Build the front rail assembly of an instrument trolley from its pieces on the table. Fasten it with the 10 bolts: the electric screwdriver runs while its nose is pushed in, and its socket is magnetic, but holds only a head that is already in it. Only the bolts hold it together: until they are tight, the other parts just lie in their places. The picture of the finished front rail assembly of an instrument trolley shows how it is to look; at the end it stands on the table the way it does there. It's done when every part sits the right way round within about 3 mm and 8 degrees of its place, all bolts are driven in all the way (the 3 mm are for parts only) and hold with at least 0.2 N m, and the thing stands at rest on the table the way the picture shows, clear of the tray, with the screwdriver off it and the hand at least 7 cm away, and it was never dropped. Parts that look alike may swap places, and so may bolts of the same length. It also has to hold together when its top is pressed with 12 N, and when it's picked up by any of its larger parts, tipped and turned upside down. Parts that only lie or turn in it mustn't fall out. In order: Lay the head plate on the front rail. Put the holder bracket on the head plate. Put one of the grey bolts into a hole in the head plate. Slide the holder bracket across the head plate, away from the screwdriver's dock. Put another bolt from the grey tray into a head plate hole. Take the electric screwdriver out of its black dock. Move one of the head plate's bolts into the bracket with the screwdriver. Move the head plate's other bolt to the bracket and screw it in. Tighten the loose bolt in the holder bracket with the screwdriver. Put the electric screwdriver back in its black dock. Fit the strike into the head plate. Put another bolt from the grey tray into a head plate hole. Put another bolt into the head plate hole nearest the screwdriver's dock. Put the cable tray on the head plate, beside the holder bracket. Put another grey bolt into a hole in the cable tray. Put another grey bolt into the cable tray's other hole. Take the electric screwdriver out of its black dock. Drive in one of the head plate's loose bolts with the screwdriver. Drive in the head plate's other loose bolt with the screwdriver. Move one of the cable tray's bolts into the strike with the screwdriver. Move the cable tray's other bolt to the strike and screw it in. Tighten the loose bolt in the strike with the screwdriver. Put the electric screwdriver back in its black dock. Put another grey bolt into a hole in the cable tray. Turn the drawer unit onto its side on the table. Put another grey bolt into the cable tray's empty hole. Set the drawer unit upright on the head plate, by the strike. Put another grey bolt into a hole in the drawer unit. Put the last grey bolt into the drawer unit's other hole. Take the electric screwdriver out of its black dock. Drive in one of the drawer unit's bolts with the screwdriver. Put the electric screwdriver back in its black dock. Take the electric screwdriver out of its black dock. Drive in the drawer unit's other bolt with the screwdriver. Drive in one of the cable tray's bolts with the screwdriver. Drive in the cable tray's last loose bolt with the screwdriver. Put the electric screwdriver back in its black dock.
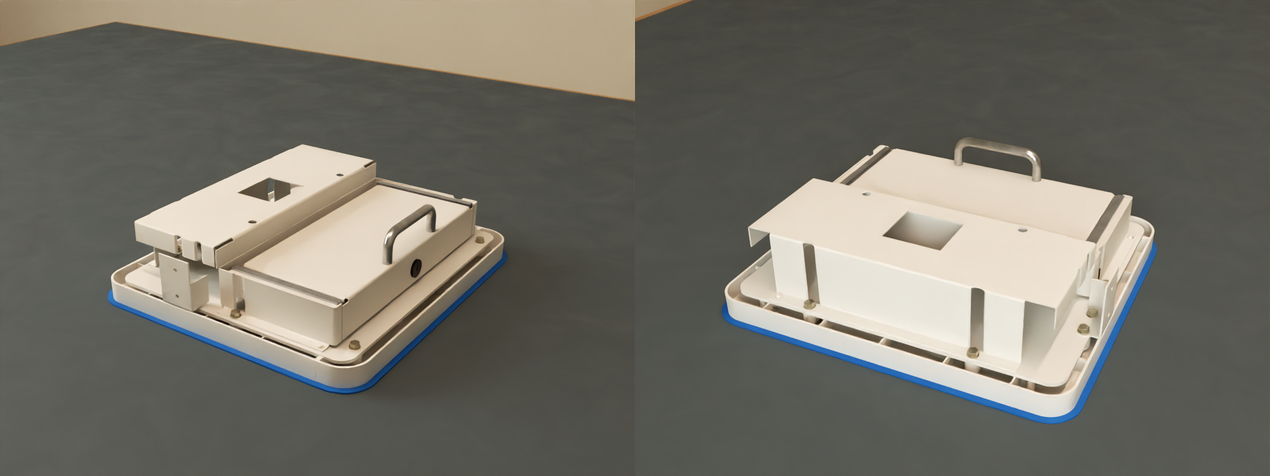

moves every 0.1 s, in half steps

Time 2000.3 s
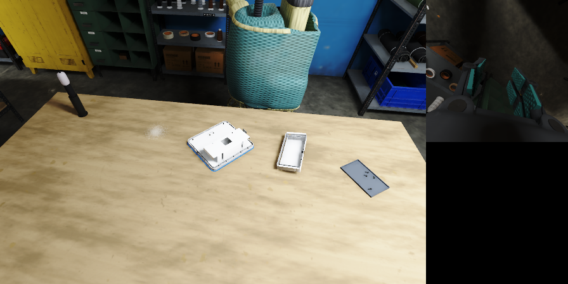C547 R387613734498600500405498470056e507574718

R468498460500496500500 B500500456
R462500458500494500500 B500500464
R458502458500492500500 B500500471
R456500456500492500500 B500500480
R454498452500492500500e461498480 B500500489
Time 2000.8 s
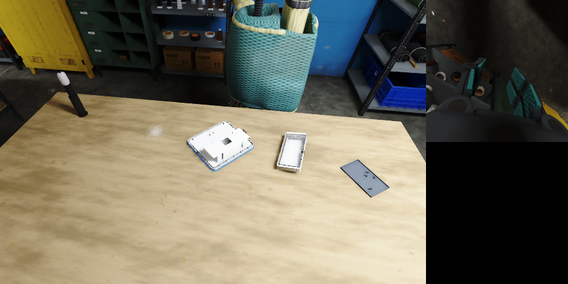C547 R400614746498600500403498476056e517573720

R450498448502492500500 B499500497
R456500454502494500500 B493500500
R470498467500496500500 B485500501
R489494481500498502500 B477500501
R496494494500498502500 B469500501
